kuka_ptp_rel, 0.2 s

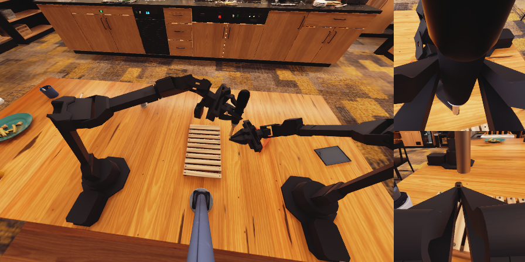R joints 35 5 134 101 72 41, 238 -110 169, -26 96 -13, 96 27 0, 2. L joints 61 18 68 52 49 120, 240 -104 322, -19 -88 -43, -98 21 0, 29. Camera -87 8 659, 58 6 -81, 11 -99 0

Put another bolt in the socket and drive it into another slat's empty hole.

R: PTP_REL {A1 0.00, A2 0.00, A3 -0.01, A4 0.00, A5 0.15, A6 0.06}
R: GRIP(0.0)
L: PTP_REL {A1 -0.10, A2 0.00, A3 0.00, A4 -0.29, A5 -0.01, A6 0.27}
L: GRIP(24.6)
